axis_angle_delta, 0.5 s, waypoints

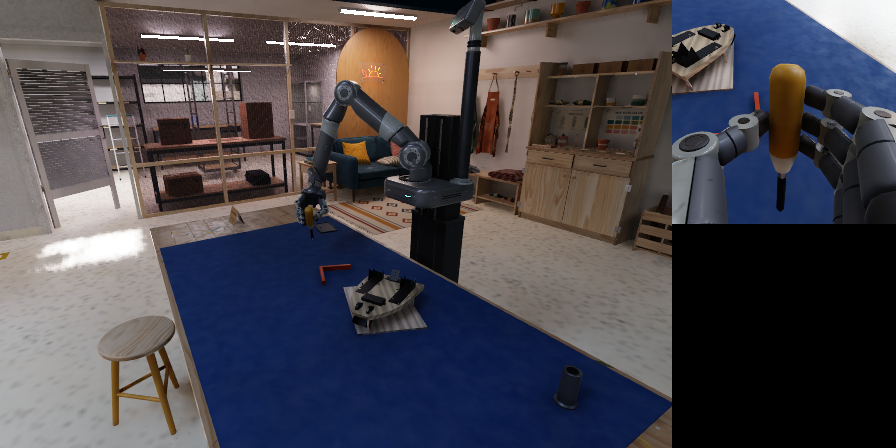R 491 -149 207, 51 73 -46, 82 -57 2, 28, tips 0 -26 174, 30 26 178, 0 26 178, -30 26 178. Base. Camera 1134 1188 690, -47 -82 -33, -86 50 -2

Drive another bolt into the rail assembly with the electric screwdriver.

position: 5.0 19.1 2.0; rotation: 0.80 -0.45 0.40 11.9; gripper: 1.3; thumb: 0.0 2.4 -1.0; index: 0.0 -1.3 -0.4; middle: 0.0 -1.3 -0.4; ring: 0.0 -1.3 -0.5
base: 0.0 0.0 0.0
